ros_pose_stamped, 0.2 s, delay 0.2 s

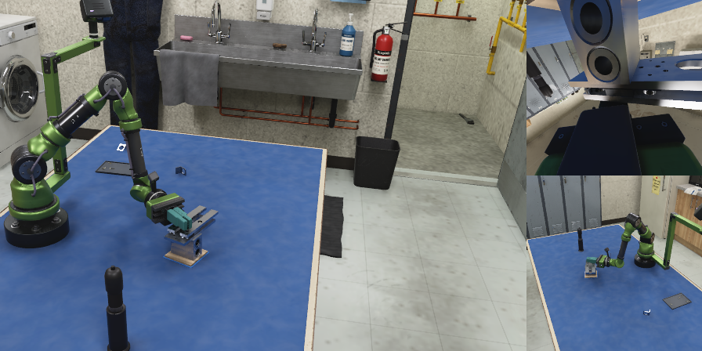R 446 -36 115, 77 -64 -3, 64 77 1, 5. Camera 770 -1210 832, -10 90 -42, 99 14 6
pose: {position: {x: 0.4457, y: -0.0361, z: 0.1154}, orientation: {x: 0.247, y: 0.673, z: -0.236, w: 0.656}}
gripper: {position: 0.0050}

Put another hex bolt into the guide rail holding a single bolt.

pose: {position: {x: 0.4472, y: -0.0349, z: 0.1145}, orientation: {x: 0.247, y: 0.674, z: -0.237, w: 0.654}}
gripper: {position: 0.0000}
